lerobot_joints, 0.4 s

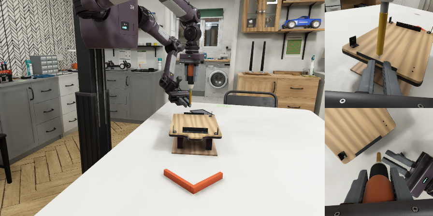R joints 101 3 -110 87 -71 12 98, 455 41 255, 0 -1 -100, -97 24 0, 34. L joints 41 48 -114 97 45 0 -128, 435 61 120, 69 -69 -24, -71 -71 1, 12. Torso joints 834. Base. Camera 778 -1045 395, -39 89 -25, 92 40 1
{"right_j1.pos": 101.2, "right_j2.pos": 2.6, "right_j3.pos": -110.3, "right_j4.pos": 86.6, "right_j5.pos": -71.2, "right_j6.pos": 12.1, "right_j7.pos": 97.6, "right_grip.pos": 31, "left_j1.pos": 41.0, "left_j2.pos": 48.1, "left_j3.pos": -114.4, "left_j4.pos": 96.7, "left_j5.pos": 45.4, "left_j6.pos": 0.3, "left_j7.pos": -127.5, "left_grip.pos": 11, "t1.pos": 833.5, "forward.pos": 0.0, "left.pos": 0.0, "turn_left.pos": 0.0}

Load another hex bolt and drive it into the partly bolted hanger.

{"right_j1.pos": 104.3, "right_j2.pos": 2.6, "right_j3.pos": -112.3, "right_j4.pos": 83.3, "right_j5.pos": -70.2, "right_j6.pos": 16.1, "right_j7.pos": 84.9, "right_grip.pos": 0, "left_j1.pos": 43.4, "left_j2.pos": 57.6, "left_j3.pos": -116.2, "left_j4.pos": 105.7, "left_j5.pos": 41.7, "left_j6.pos": -0.4, "left_j7.pos": -126.9, "left_grip.pos": 18, "t1.pos": 835.3, "forward.pos": 0.0, "left.pos": 0.1, "turn_left.pos": 0.0}
